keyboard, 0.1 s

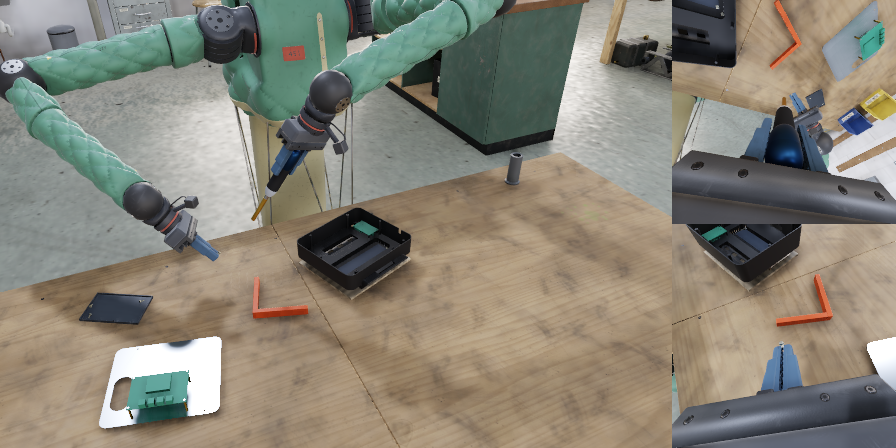R -323 806 1044, 66 75 -2, 13 -14 -98, 2. L -130 575 1053, -53 85 3, -63 -37 -68, 34. Camera 913, -1 57 82, 100 2 0

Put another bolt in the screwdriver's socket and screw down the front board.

R> d16 r6 w5 i3 e2 l2 x2 L> a8 f11 w1 x34
